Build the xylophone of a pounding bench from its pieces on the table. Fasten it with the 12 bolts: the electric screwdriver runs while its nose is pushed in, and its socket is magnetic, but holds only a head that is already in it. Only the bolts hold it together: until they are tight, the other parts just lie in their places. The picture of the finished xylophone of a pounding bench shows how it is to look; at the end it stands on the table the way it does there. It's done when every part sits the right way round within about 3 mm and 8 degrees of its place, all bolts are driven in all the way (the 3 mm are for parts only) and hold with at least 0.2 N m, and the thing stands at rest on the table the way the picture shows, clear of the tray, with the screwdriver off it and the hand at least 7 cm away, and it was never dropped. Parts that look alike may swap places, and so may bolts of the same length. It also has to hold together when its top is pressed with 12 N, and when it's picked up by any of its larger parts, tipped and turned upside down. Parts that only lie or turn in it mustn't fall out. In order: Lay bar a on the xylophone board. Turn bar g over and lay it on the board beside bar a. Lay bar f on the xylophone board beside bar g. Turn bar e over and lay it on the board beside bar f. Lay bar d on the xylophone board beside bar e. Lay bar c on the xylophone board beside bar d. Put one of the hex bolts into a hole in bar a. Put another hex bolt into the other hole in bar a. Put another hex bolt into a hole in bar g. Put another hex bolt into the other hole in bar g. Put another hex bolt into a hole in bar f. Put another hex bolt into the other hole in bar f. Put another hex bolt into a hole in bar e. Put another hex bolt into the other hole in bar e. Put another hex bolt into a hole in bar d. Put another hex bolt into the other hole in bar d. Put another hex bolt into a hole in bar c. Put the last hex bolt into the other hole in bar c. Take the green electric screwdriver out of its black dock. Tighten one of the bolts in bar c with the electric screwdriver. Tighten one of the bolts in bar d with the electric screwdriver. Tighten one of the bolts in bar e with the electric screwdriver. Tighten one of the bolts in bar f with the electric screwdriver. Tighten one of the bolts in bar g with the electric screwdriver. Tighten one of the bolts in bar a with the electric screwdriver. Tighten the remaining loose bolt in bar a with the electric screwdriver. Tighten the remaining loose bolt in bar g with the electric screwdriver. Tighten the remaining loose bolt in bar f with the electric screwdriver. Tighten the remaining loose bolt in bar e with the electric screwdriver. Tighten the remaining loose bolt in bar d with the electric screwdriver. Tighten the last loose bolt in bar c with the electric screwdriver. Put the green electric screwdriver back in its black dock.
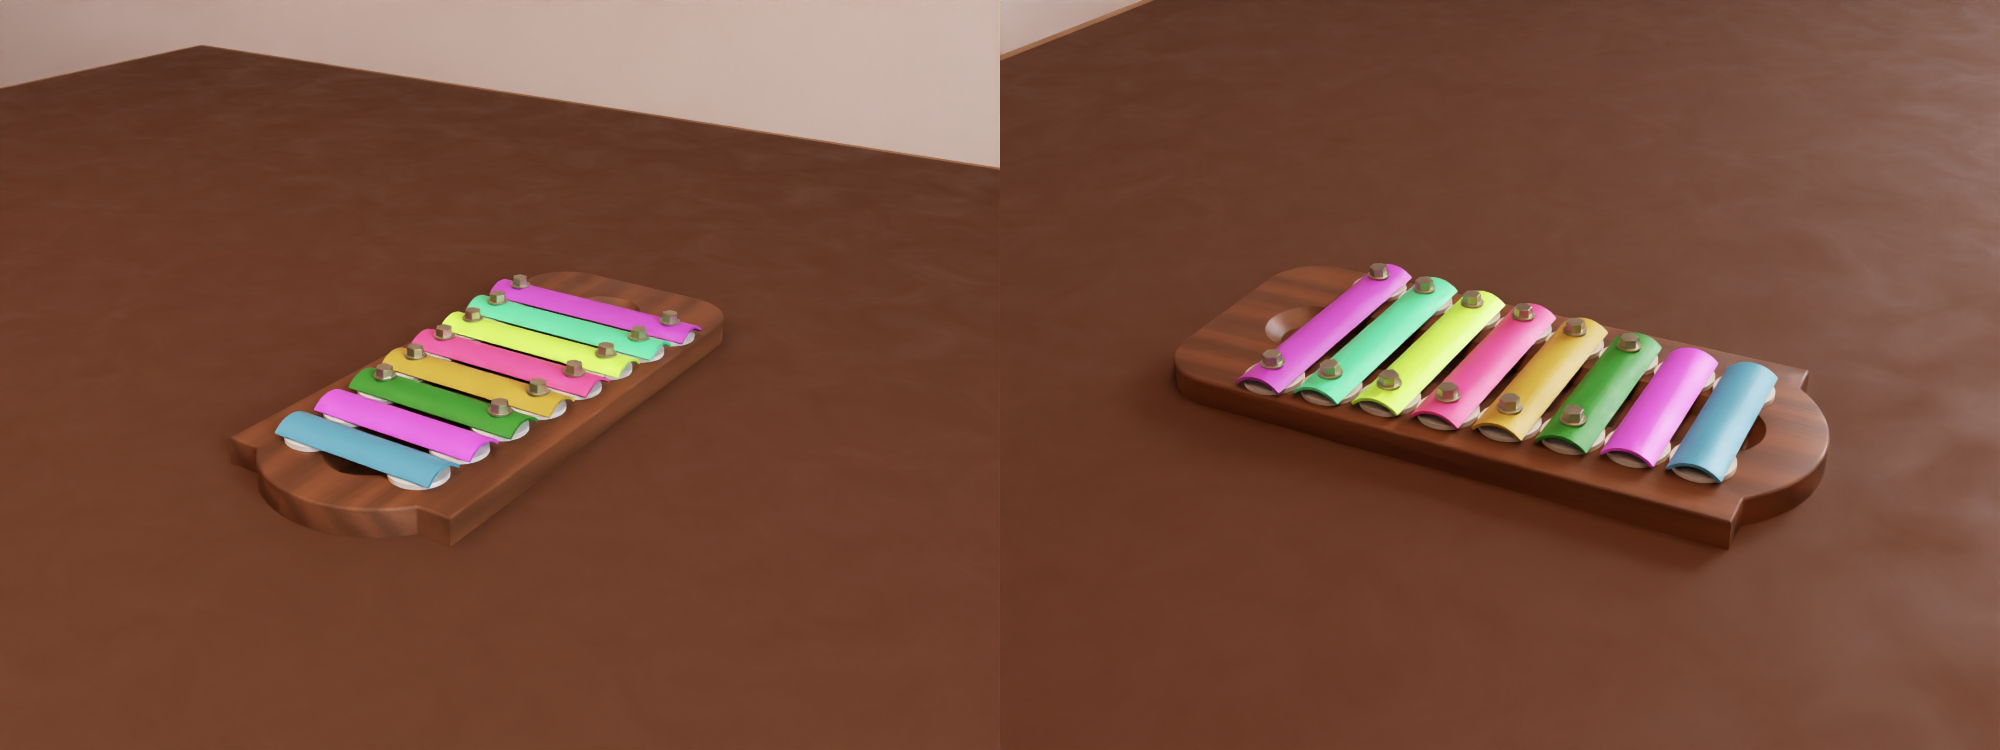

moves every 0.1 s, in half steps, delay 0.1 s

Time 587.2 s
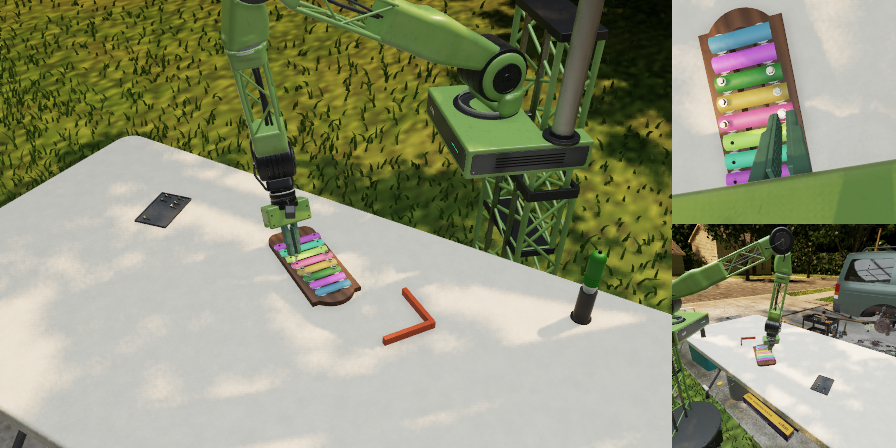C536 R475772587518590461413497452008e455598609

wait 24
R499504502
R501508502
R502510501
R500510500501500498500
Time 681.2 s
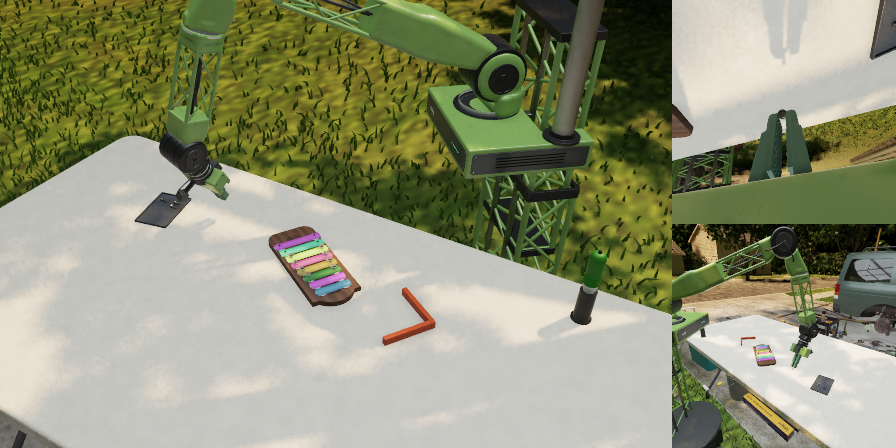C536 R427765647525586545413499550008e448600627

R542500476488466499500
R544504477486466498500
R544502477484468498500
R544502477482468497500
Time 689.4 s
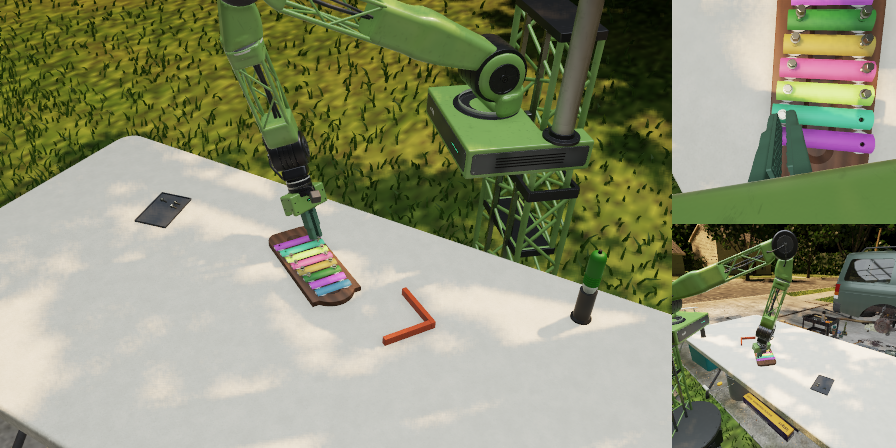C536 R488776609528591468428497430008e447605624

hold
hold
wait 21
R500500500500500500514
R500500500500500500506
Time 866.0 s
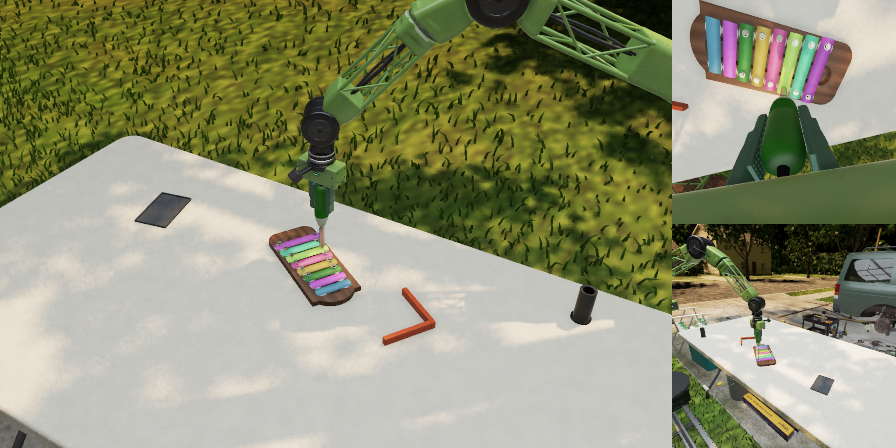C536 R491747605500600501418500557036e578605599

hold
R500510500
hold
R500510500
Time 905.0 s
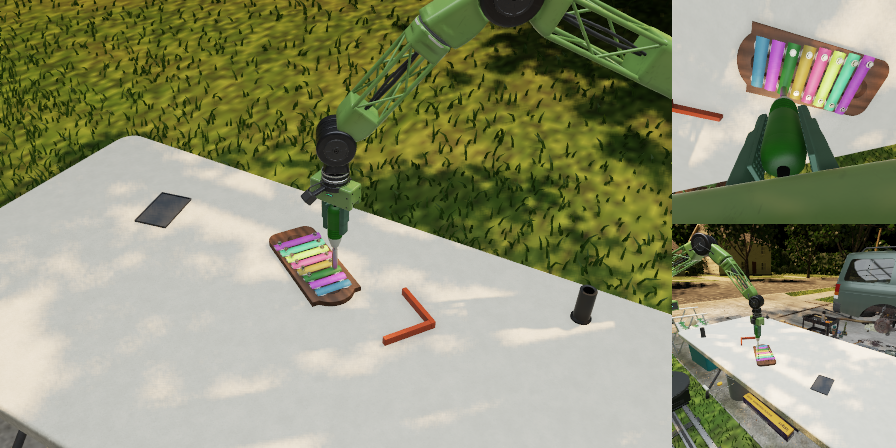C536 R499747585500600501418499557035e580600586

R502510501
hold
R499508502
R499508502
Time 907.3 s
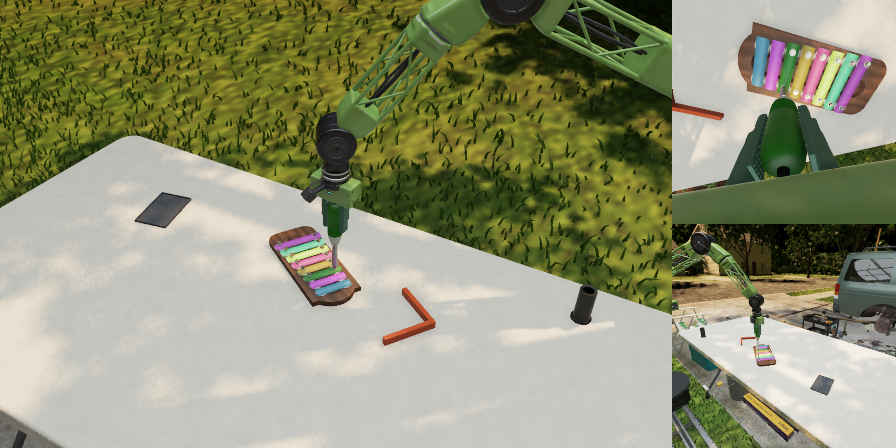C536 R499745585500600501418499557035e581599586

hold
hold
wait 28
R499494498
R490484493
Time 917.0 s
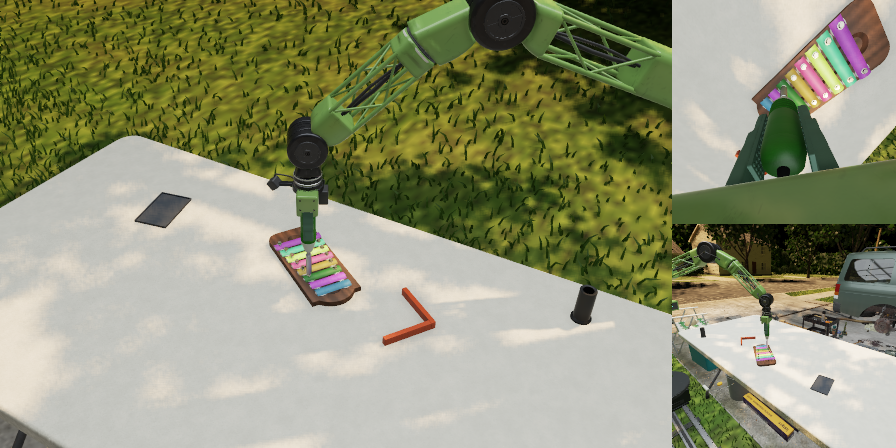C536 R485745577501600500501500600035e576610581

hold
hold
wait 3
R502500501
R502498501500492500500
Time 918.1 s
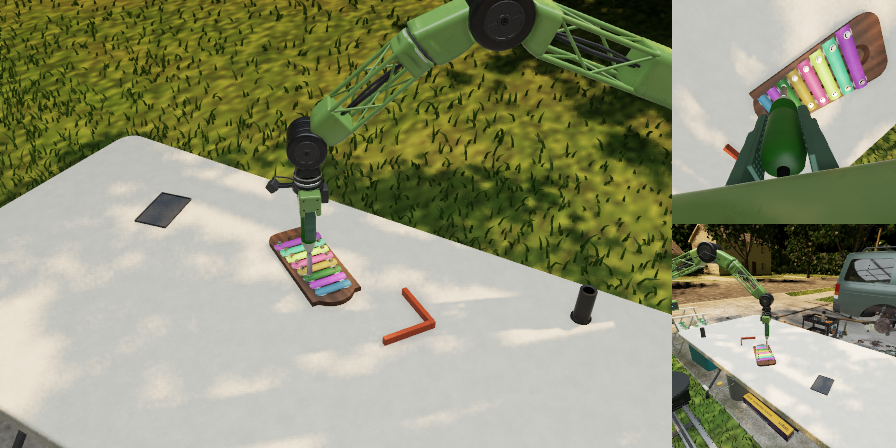C536 R485745577501600500480500598035e576610581

R499500502500464500500
R498500499502464501500
R498500499502464501500
R499502498500464500500
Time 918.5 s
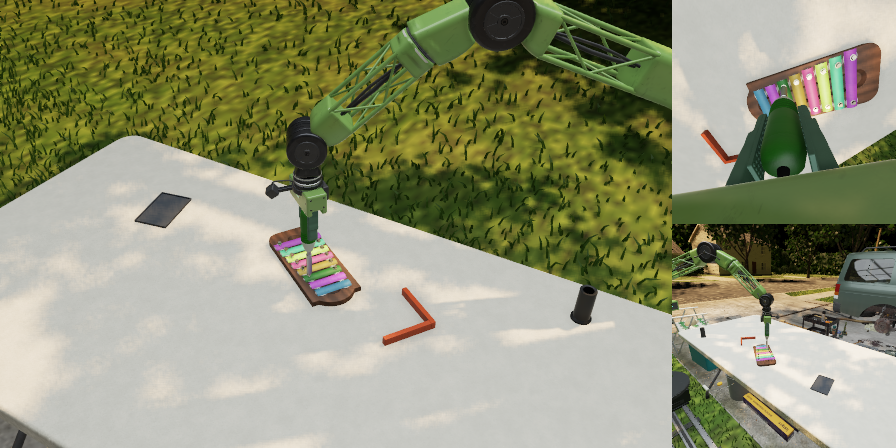C536 R484745577501600501453500588035e576610581

R501502498500464500500
R501502498500464500500
R502502499500464500500
R502502501500464500500
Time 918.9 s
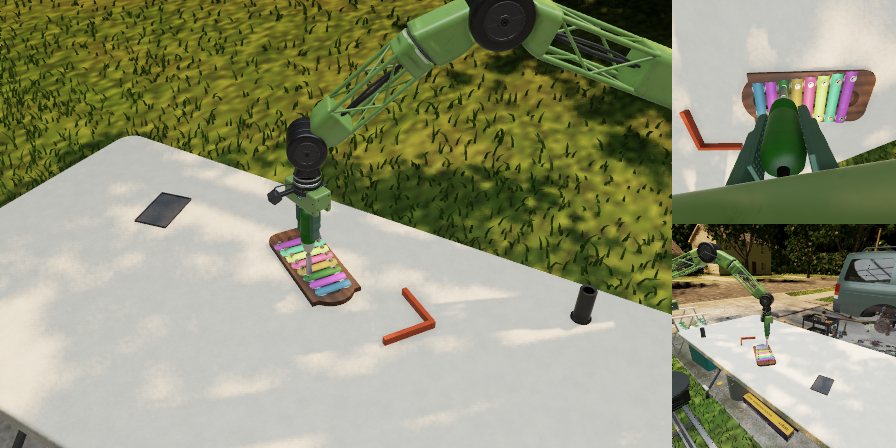C536 R484745577500600502431499572035e576610581

R500502500500466500500
R498502499501472498500
R500504500
R500506500
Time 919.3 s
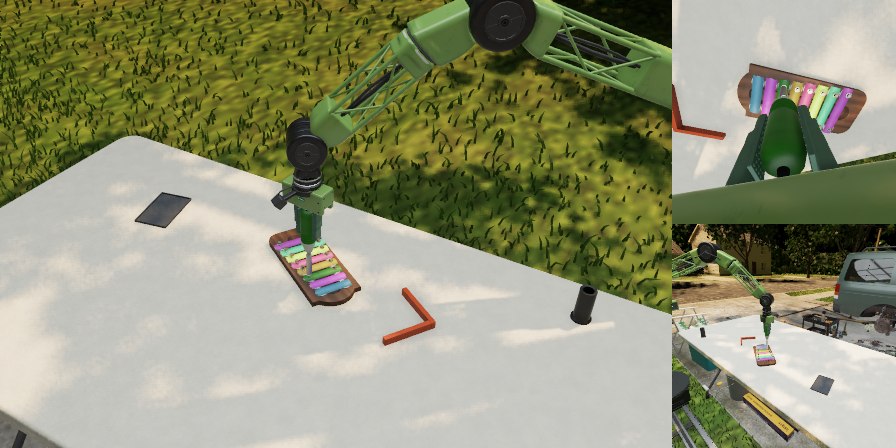C536 R484745577500600502418499557035e576610580

R500506500498500499500
R500506500
hold
hold
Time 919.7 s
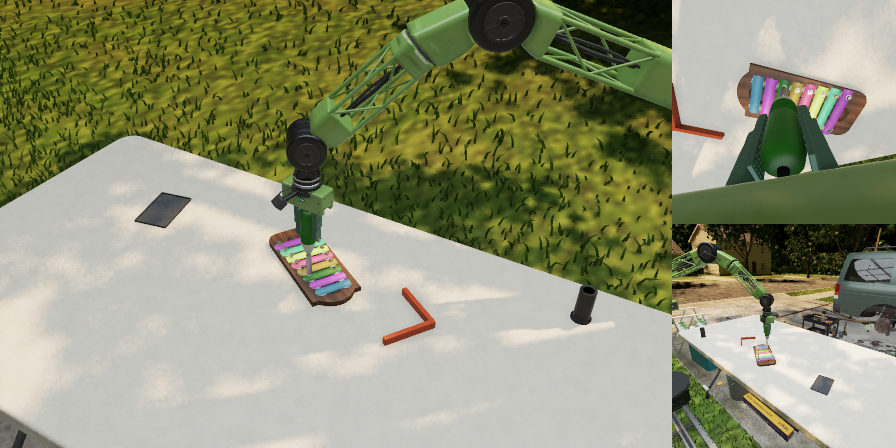C536 R483745577500600501417499556035e576611581

hold
hold
hold
R502500501
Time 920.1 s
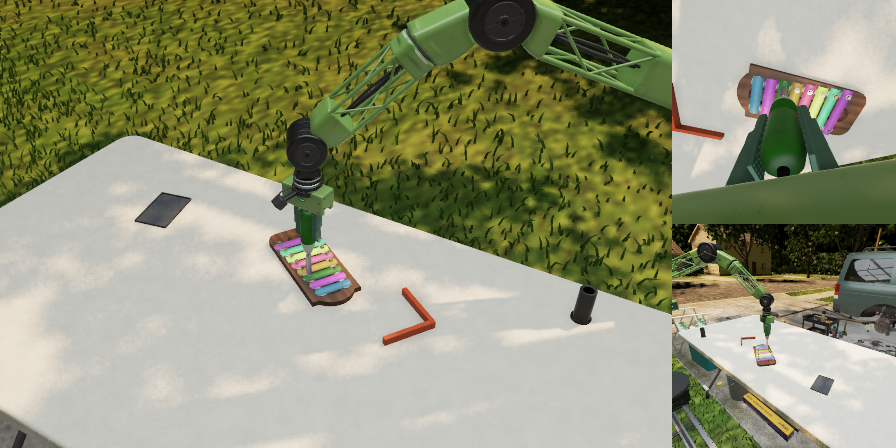C536 R483745577500600501417499556035e576611581

R502498499500502500500
R502498501500514500500
R500494500500530500500
R500494500499536498500
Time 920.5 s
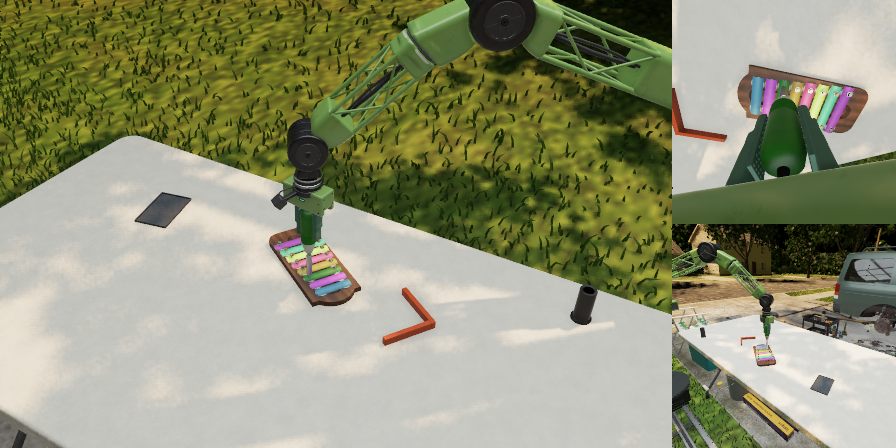C536 R484745577500600502425499566035e576610581

R501498498501536498500
R501498498500536500500
R502496499500536500500
R502498501498536499500
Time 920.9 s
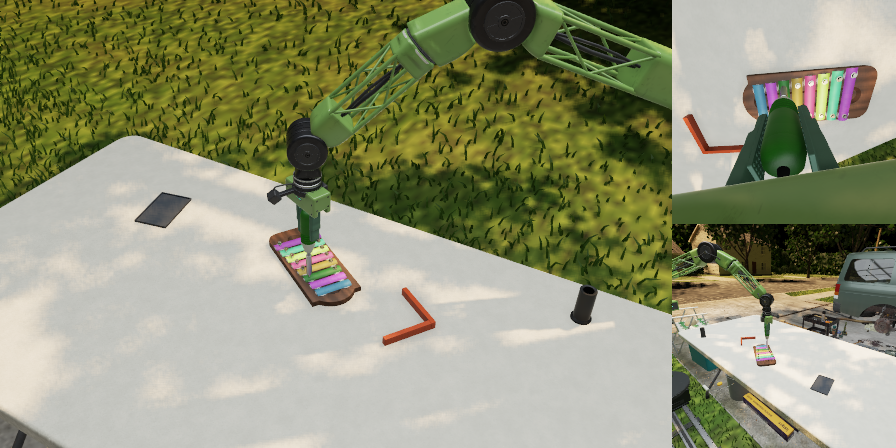C536 R484745577501600502446499584035e576610580

R502500501498536499500
R501498502499536498500
R499496504501536498500
R498498501501534498500
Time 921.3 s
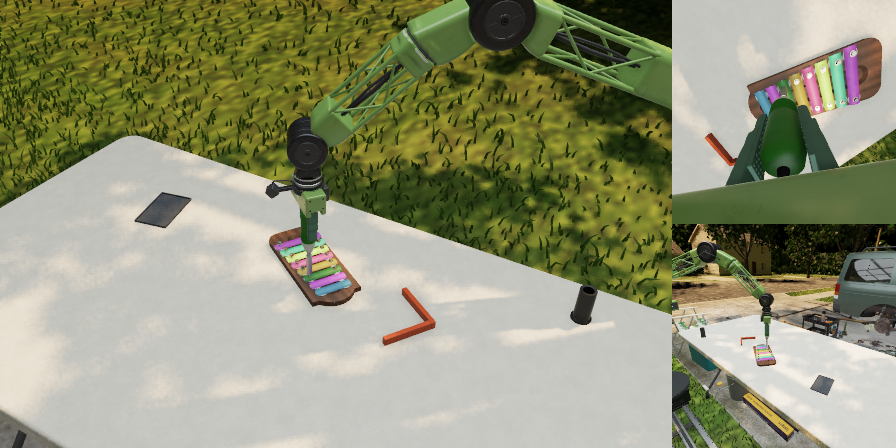C536 R485745577501600501471500596035e576610581

R498500499500534500500
R501500498500536500500
R502498499500534500500
R502498501500522500500
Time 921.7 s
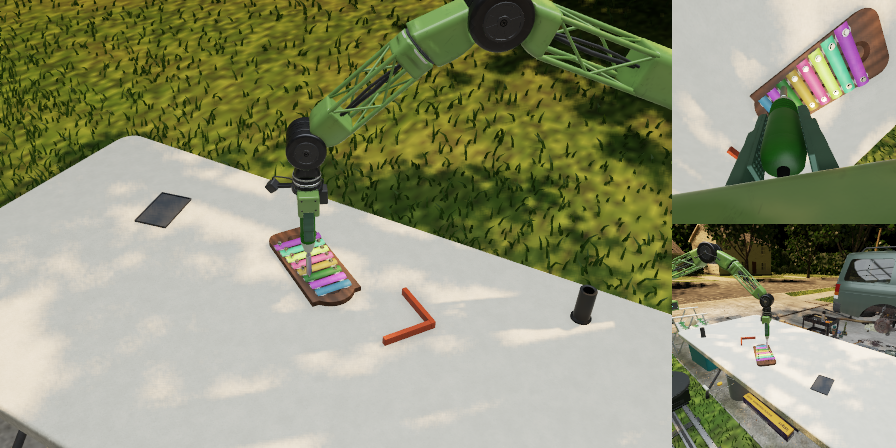C536 R485745577502600500498500600035e576611581

R500498500
R500500500
R500502500
hold
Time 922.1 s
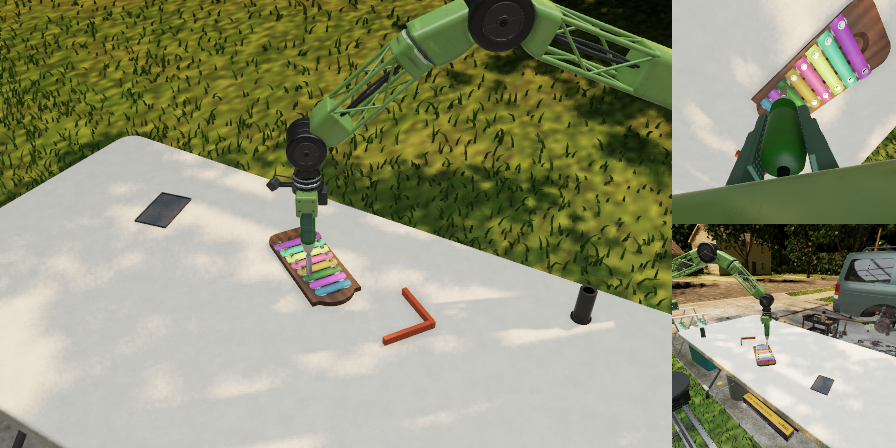C536 R485746577502600500501500600035e576611581

hold
R500498500
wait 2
R500500500
R501504498
R501508498
R502510499
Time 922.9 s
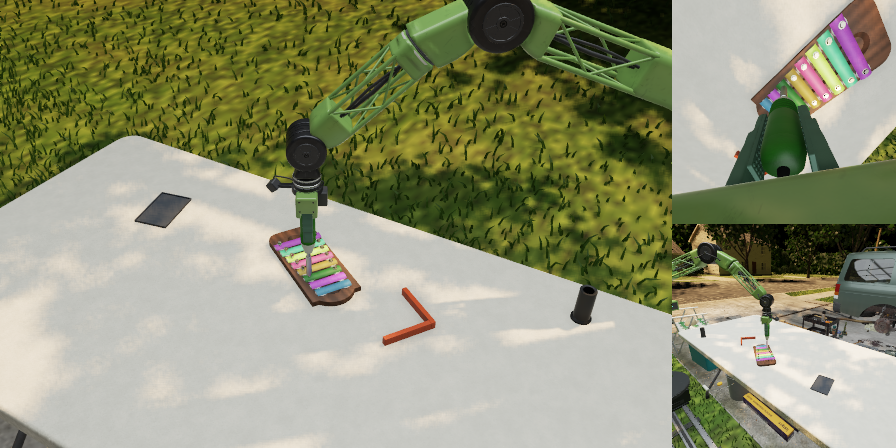C536 R485746577502600500501500600035e575611581

hold
R500508500
hold
R500510500
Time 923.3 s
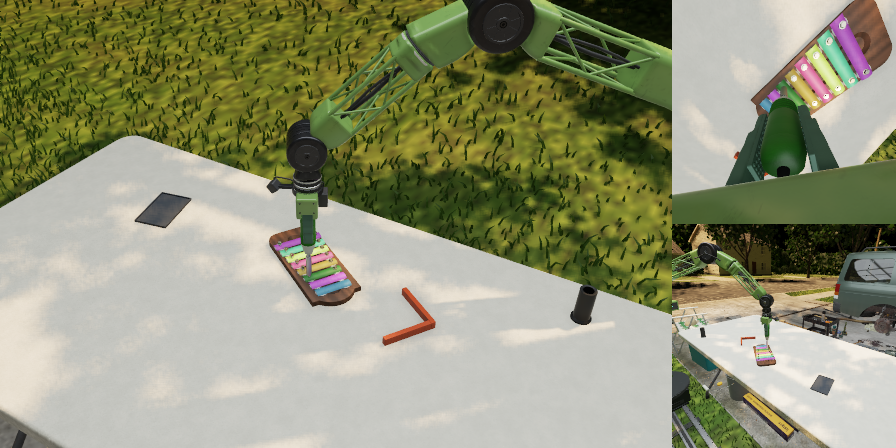C536 R485747577502600500501500600035e575612581

hold
R500510500
hold
hold
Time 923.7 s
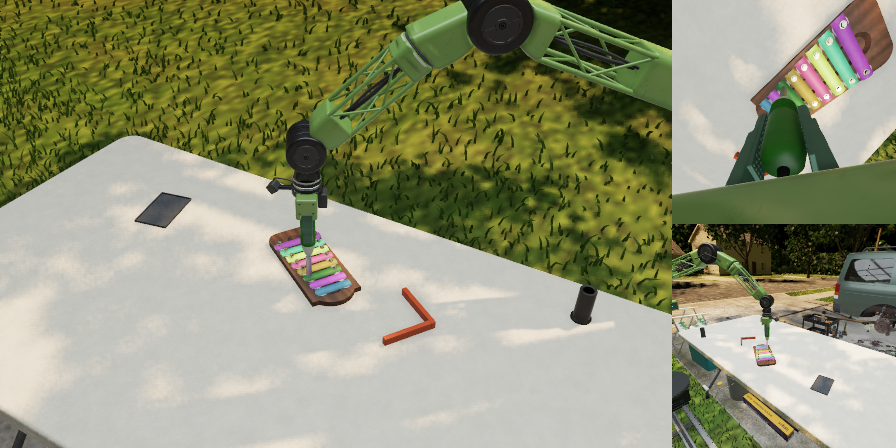C536 R485747577502600500501500600035e575612581

R501508498
hold
R500510500
hold
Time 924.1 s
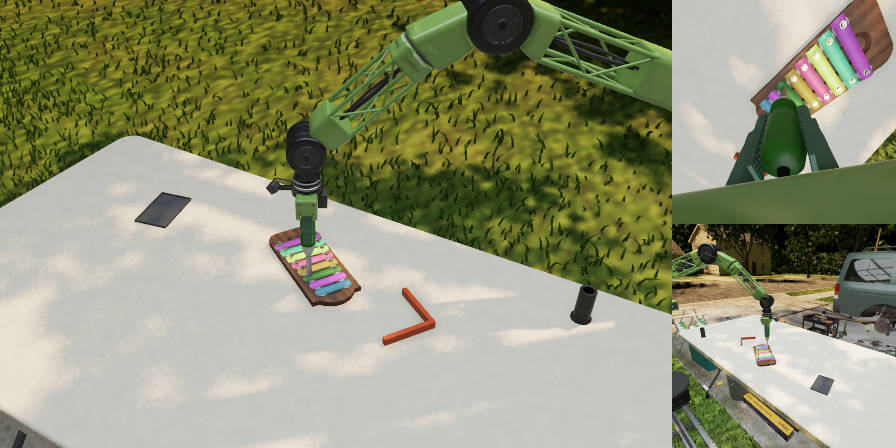C536 R485747577502600500501500600035e575612581

hold
R502508499
R502510499
hold
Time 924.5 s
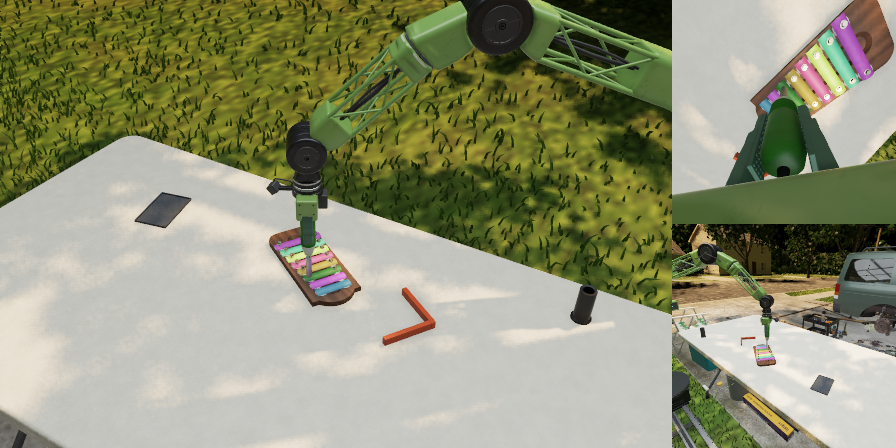C536 R485748577501600500501500600035e575612581

R500510500
hold
hold
R500508500
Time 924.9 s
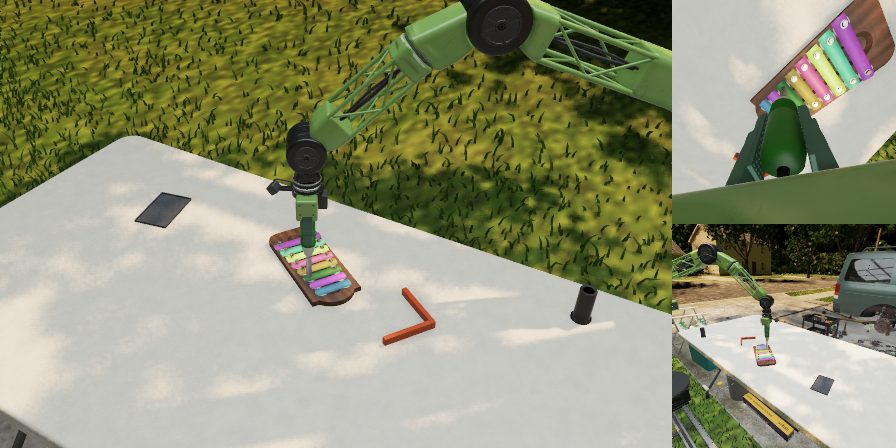C536 R485748577502600500501500600035e575613581

hold
hold
R500508500
hold
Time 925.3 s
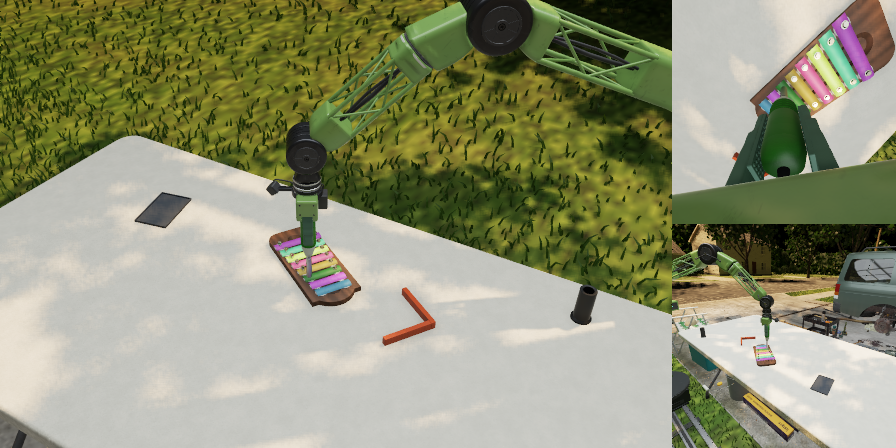C536 R485748577502600500500500600036e575613581

hold
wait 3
R500498500
R500490500
R500492500
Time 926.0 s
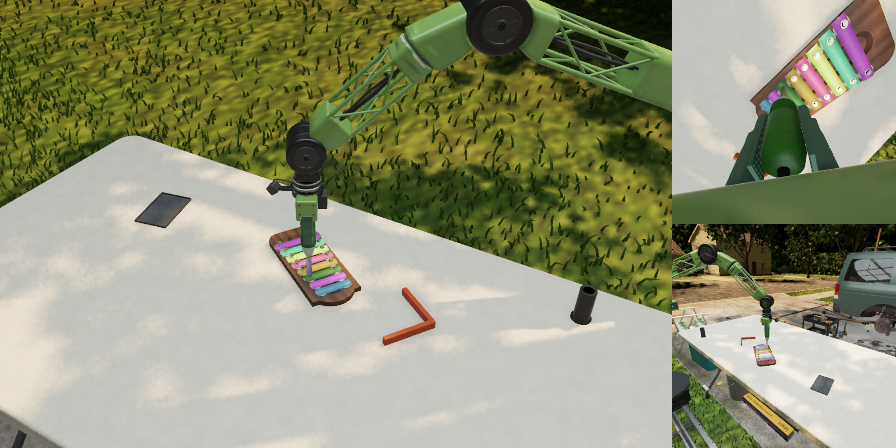C536 R485747577502600500501500600036e575612581

R500492500
hold
R502492499
R502496501
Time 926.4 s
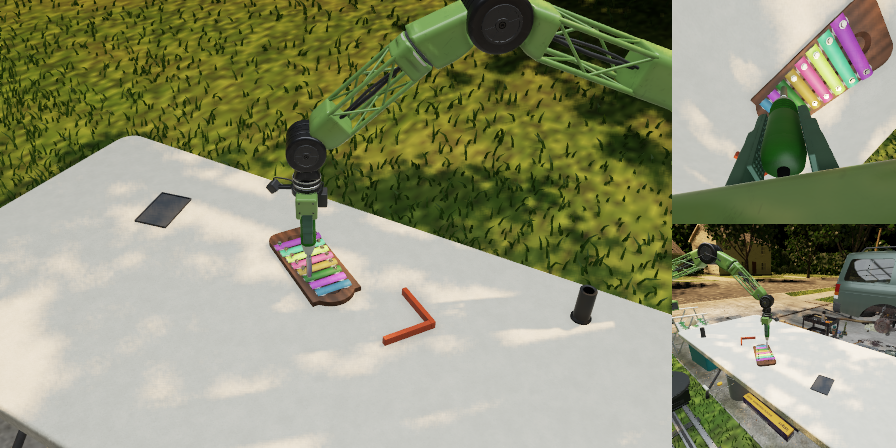C536 R485747577502600500501500600036e575612581

hold
R499496502
R500494500
R501492498
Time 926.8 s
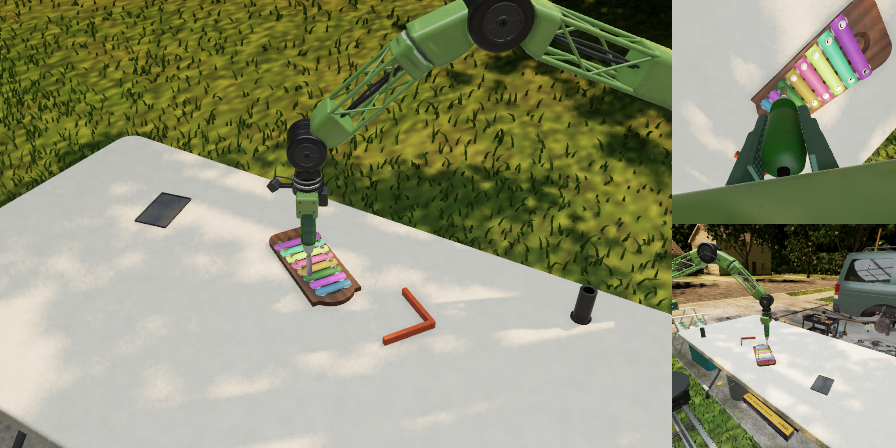C536 R485746577502600500501500600036e576611581

R501492498
R500494500
hold
hold
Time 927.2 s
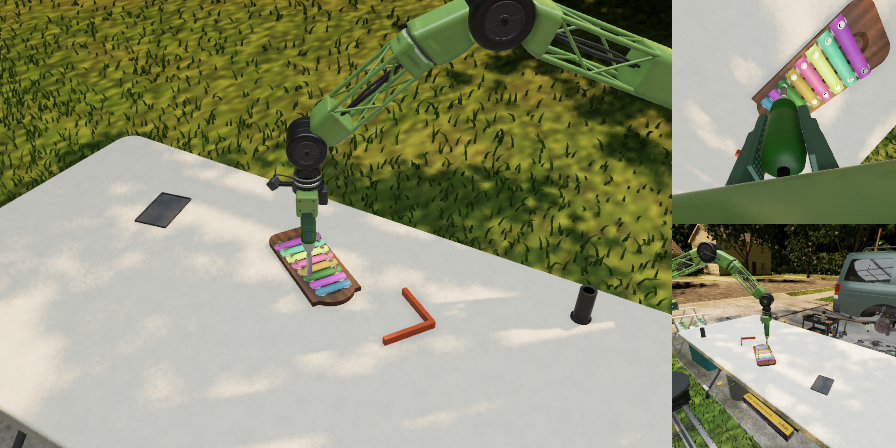C536 R485745577502600500501500600036e576610581

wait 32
R499496502
R495488509
R488482520
R485486525
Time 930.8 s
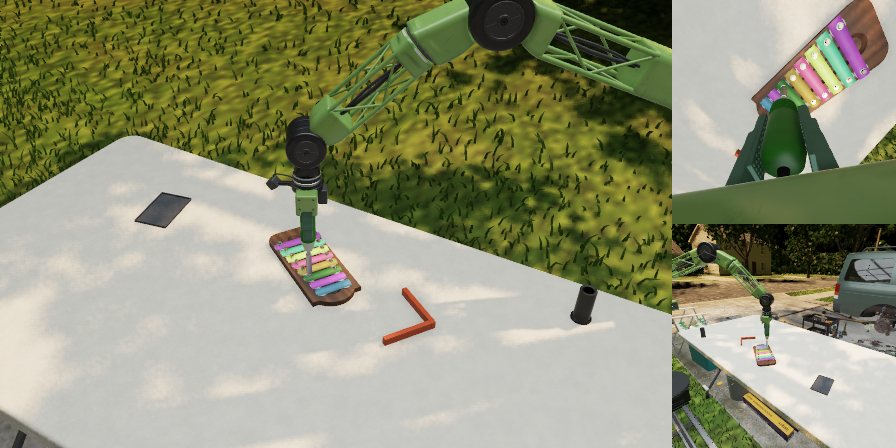C536 R484743578502600500501500600036e576610582

R485496525
R487504515
R493506509
R497506503
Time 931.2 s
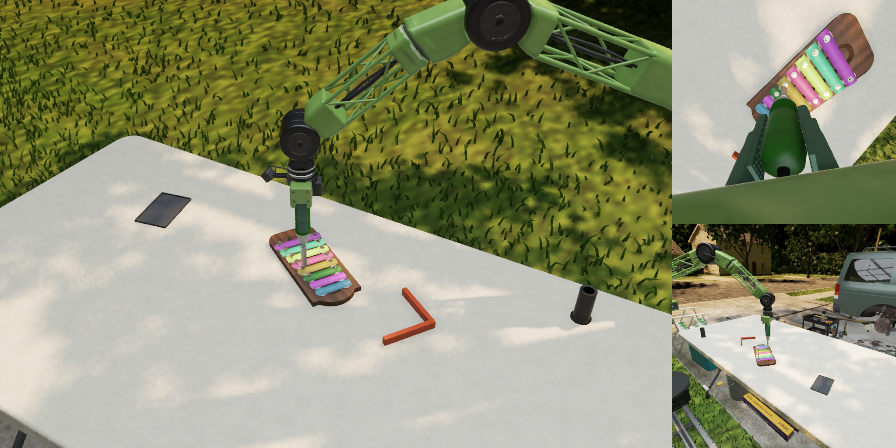C536 R481743583502600500501500600036e575613585

R498504501501498502500
R498502501502486501500
R500500500500470500500
R502500501500464500500
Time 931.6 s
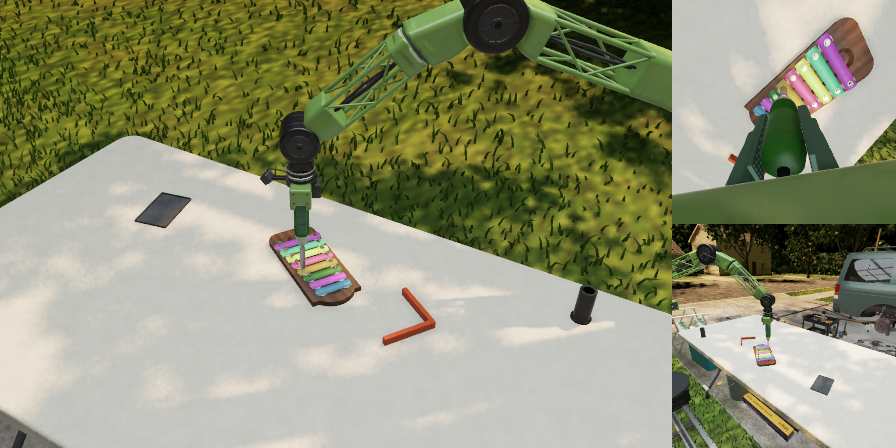C536 R481745583502600501493499600036e574613585

R502500501500464500500
R500498500500464500500
R500498500500466500500
R498496499500466500500
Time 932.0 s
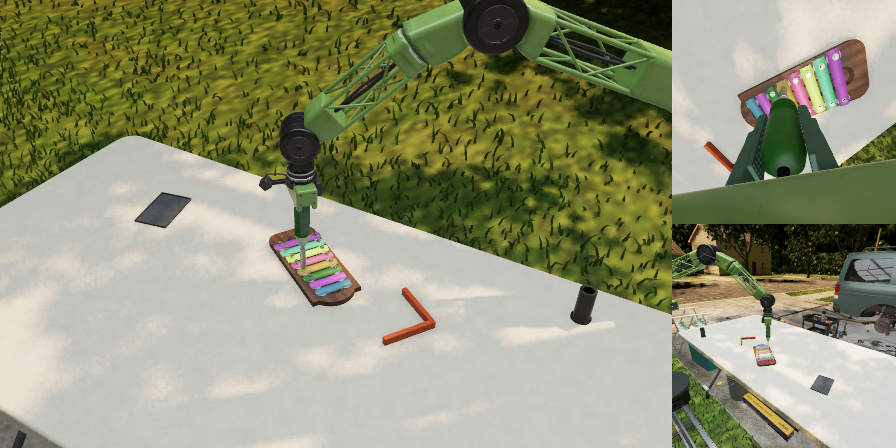C536 R481745583501600501465499594036e574613585

R499498498500464500500
R501500496500464500500
R503498497500464500500
R502496501500464500500
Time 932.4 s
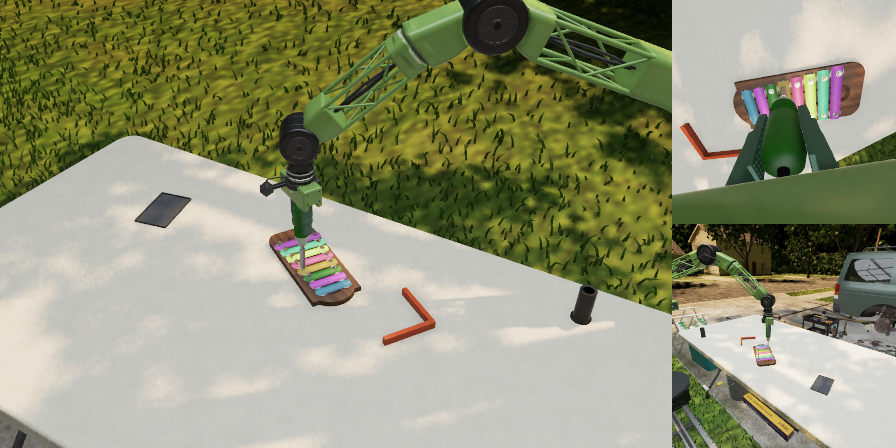C536 R480745583501600502441499581036e575613584

R502498501498464499500
R502500501498464499500
R500500500499468498500
R500500500501480498500
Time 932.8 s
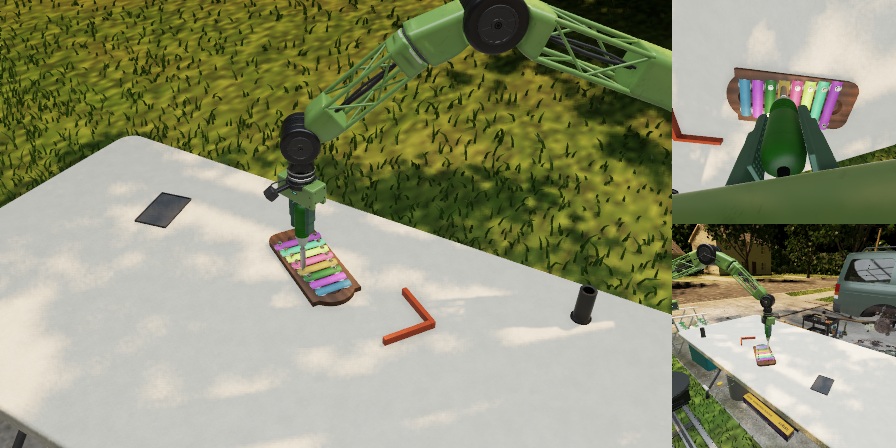C536 R480745583500600501421499561036e574614585

hold
R501500498
R501502498
hold
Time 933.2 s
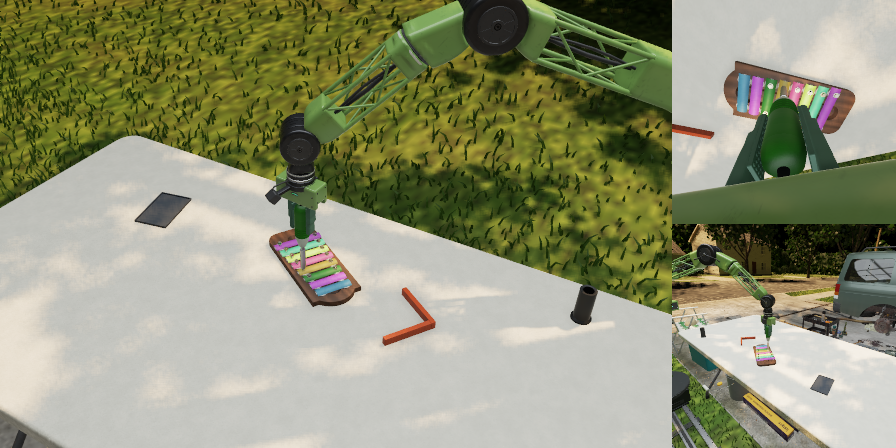C536 R480746583500600502418499557036e574614584

R502500501
hold
hold
hold
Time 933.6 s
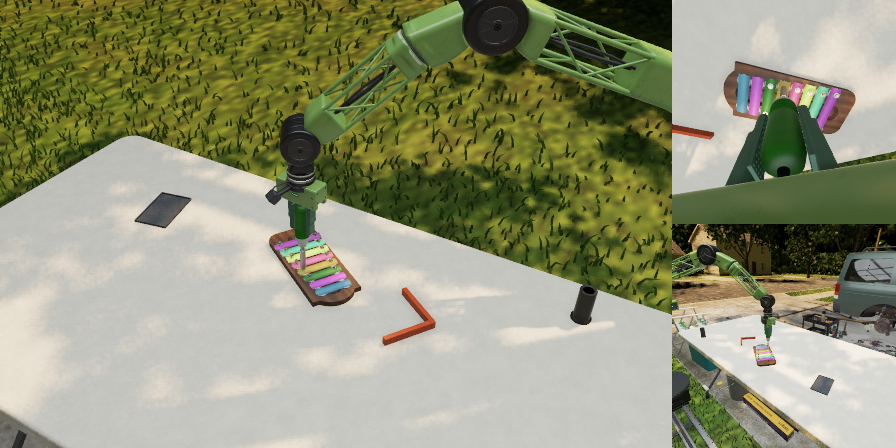C536 R480746583500600502418499557036e574614584

R501500498
R501498498
R501500498
R500502500498500499500
R500504500
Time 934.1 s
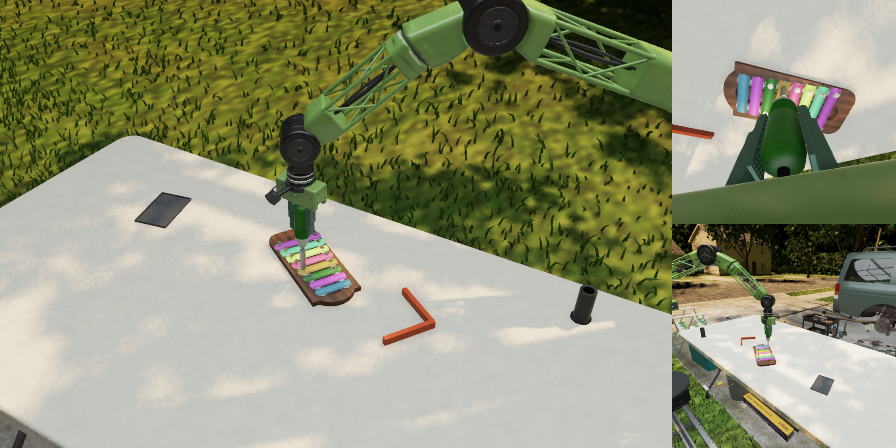C536 R480746583500600502418499557036e574614584

R500508500
R501508498
R502508499
R502508501
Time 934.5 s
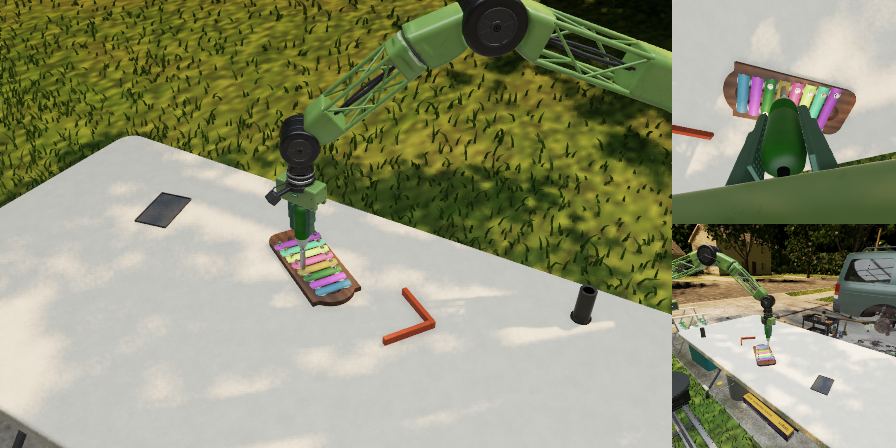C536 R480746583500600502418499557036e574614584

hold
R500508500
R500508500
hold
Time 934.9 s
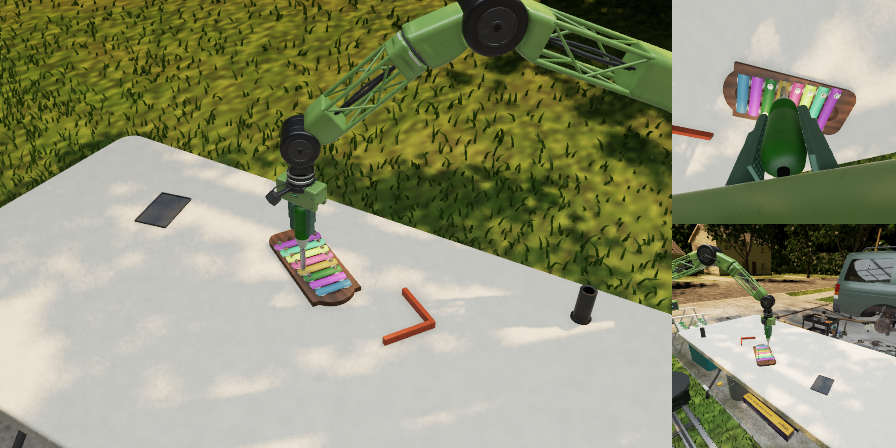C536 R480747583500600502418499557036e574615584

R501508498
hold
hold
hold
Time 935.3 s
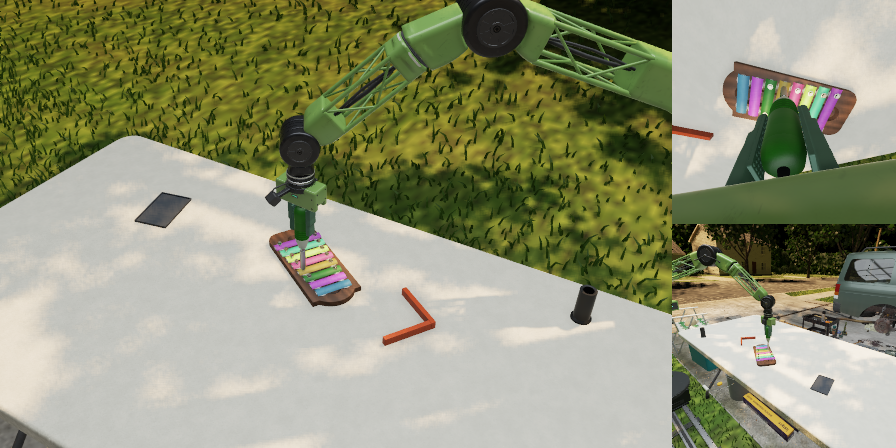C536 R480747583500600502418499557036e574615584

hold
hold
hold
hold
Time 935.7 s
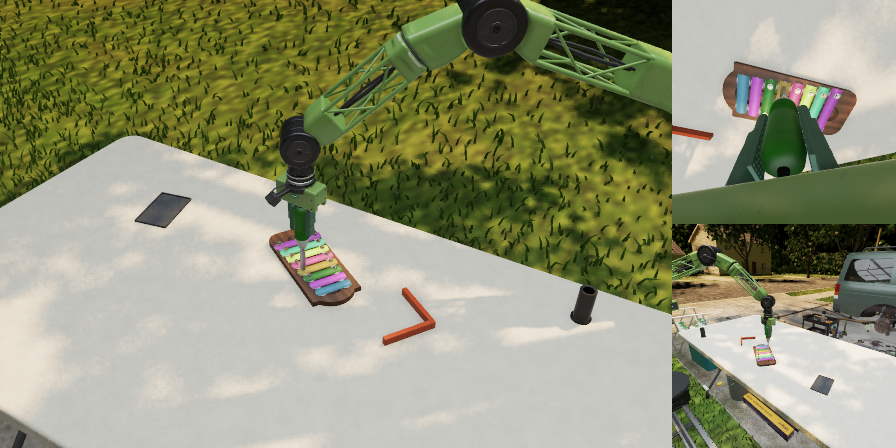C536 R480747583500600502418499557036e574615584

hold
R501508498
hold
R499508498
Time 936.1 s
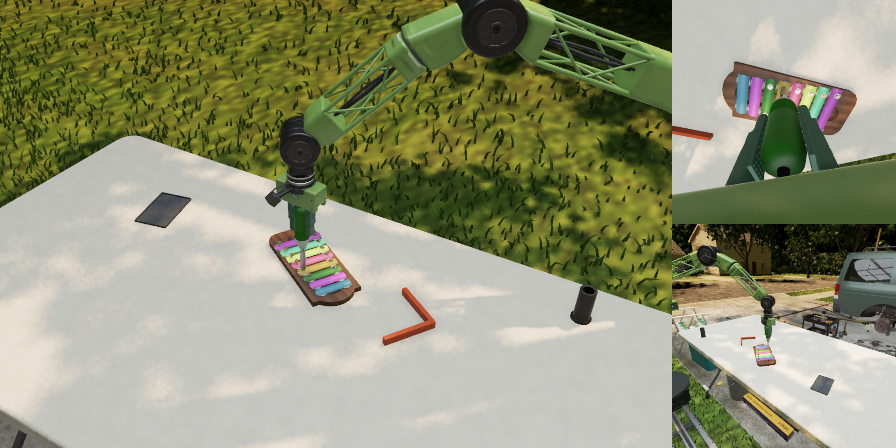C536 R480747583500600502418499557036e574615584

R500510500
hold
R499508498
R499508498
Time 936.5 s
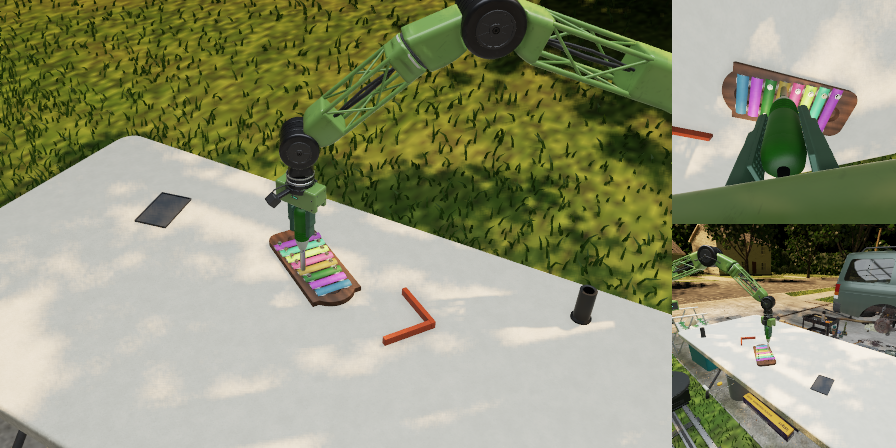C536 R480747583500600502418499557036e574616584

hold
hold
R500508500
hold
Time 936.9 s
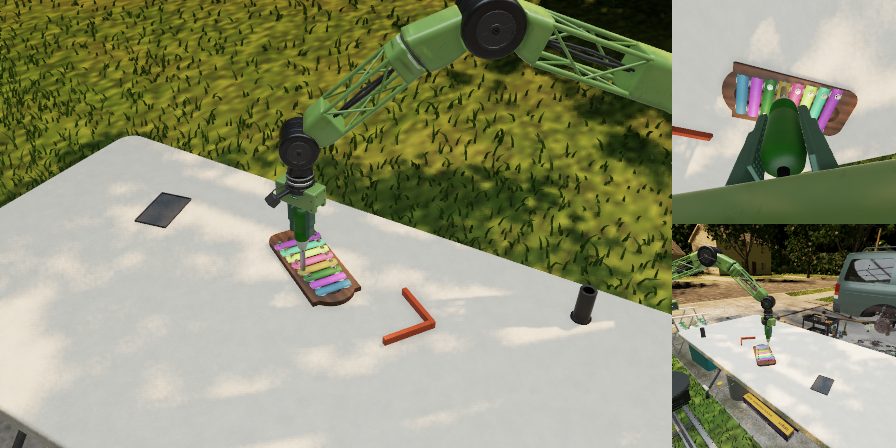C536 R480748583501600502417500556036e574616584

hold
hold
hold
hold
R500500500
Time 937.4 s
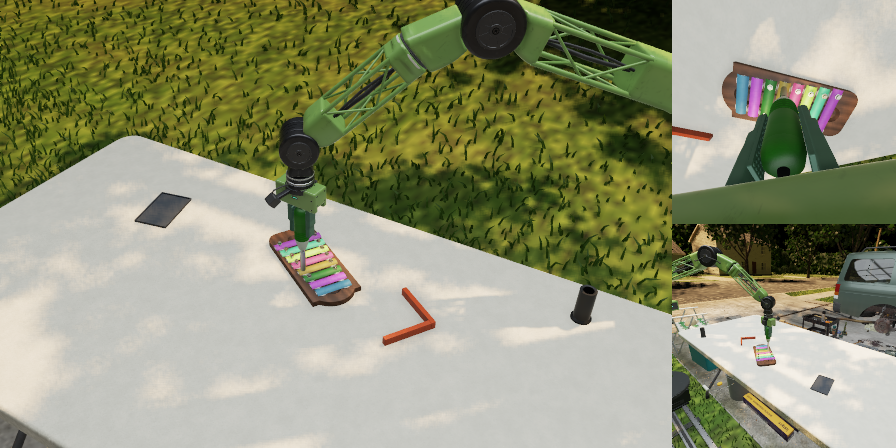C536 R480748583501600502418499557036e574616584

R500492500
R499492502
R498492501
hold
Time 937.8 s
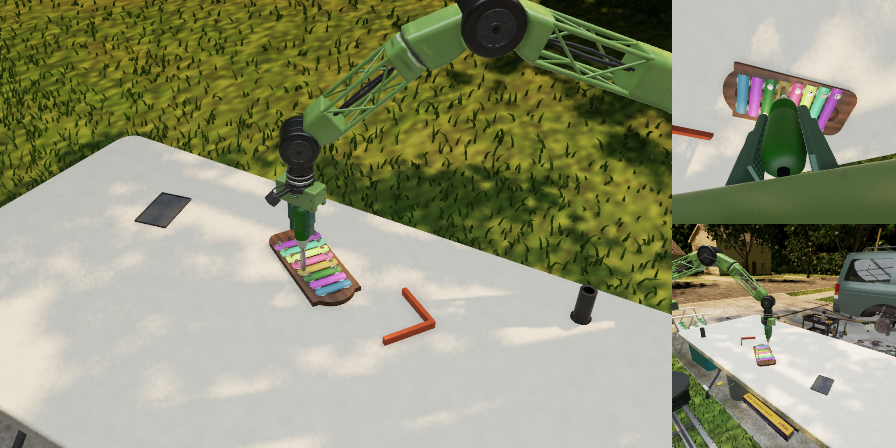C536 R480747583501600501418500557036e574615585

R501492498
hold
R500496500
hold
